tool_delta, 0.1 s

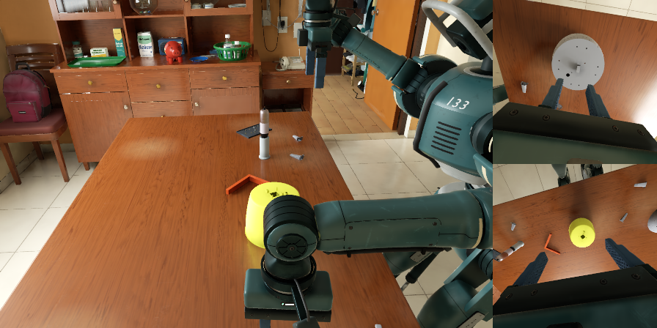R 164 252 913, 0 100 0, 3 0 -100, 110. L 44 482 342, 0 100 0, -100 0 7, 44. Base. Camera 716, -1 48 88, 100 3 0

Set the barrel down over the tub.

R500500500 L507504504500500492500 B500500500
